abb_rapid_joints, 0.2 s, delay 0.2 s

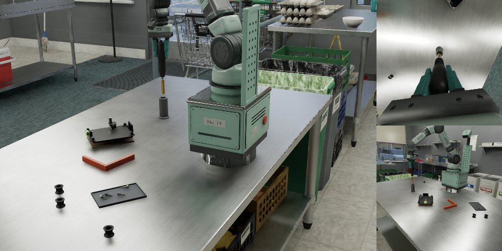R joints 20 29 -12 100 7 52 39, 424 -263 285, -1 0 -100, 96 28 0, 35. Camera -629 1469 713, 44 -83 -35, -88 -47 -2
MoveAbsJ [19.9,29.2,-11.8,100.1,7.4,51.6,38.8], vmax, fine, tool0;
g_MoveTo 34.5;

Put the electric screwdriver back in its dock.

MoveAbsJ [19.9,30.3,-11.7,100.9,7.7,49.7,38.7], vmax, fine, tool0;
g_MoveTo 0.0;
